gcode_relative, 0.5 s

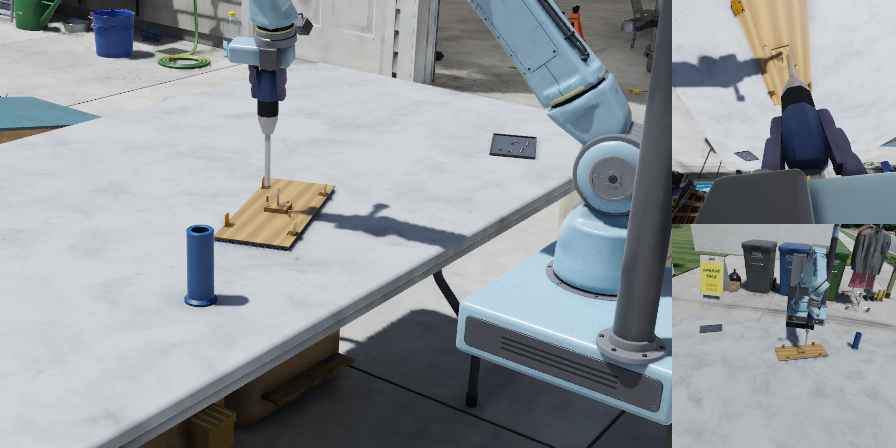R 635 70 224, 7 -17 -98, 93 38 0, 33. Base. Camera -467 1405 680, 55 -75 -37, -80 -60 4

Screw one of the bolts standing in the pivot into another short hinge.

G91 G1 X0.0 Y-1.1 Z-3.3 A0.0 B0.0 C0.3 S0.0
